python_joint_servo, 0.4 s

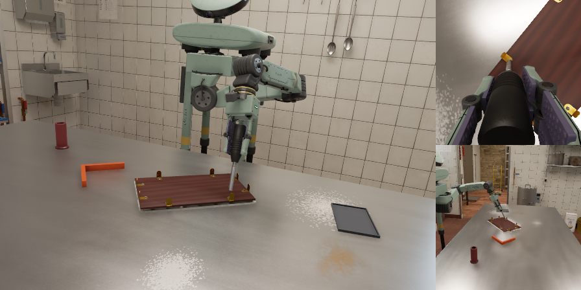R joints -98 101 72 117 87 77 -8, 660 271 140, 46 8 -89, -21 -96 -19, 34. Torso joints 544. Base. Camera 1494 492 403, -91 -30 -29, -34 94 8
arm.servo_j([-1.714, 1.754, 1.254, 2.042, 1.516, 1.351, -0.133])
arm.gripper.move(0.034)
torso.move(0.544)
base.move(0.000, 0.000, 0.000)

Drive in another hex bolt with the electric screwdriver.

arm.servo_j([-1.712, 1.788, 1.244, 2.007, 1.451, 1.393, -0.417])
arm.gripper.move(0.000)
